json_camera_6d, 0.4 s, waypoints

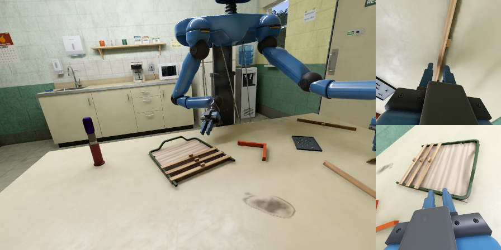R 91 37 934, -35 78 -52, -82 1 58, 22. L 744 94 679, 8 94 33, 32 29 -90, 28. Base. Camera 412, -8 -94 -33
{"right": {"position": [0.091, 0.037, 0.934], "rotation": [-0.457, -0.625, -0.633, -0.817, 0.013, 0.577], "gripper": 0.022}, "left": {"position": [0.744, 0.094, 0.679], "rotation": [0.943, -0.182, 0.280, 0.323, 0.289, -0.901], "gripper": 0.028}, "base": [0.000, 0.000, 0.000]}

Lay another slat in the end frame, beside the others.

{"right": {"position": [0.091, 0.037, 0.934], "rotation": [-0.456, -0.625, -0.633, -0.817, 0.013, 0.577], "gripper": 0.022}, "left": {"position": [0.745, 0.116, 0.686], "rotation": [0.943, -0.182, 0.279, 0.322, 0.288, -0.902], "gripper": 0.028}, "base": [0.000, 0.000, 0.000]}
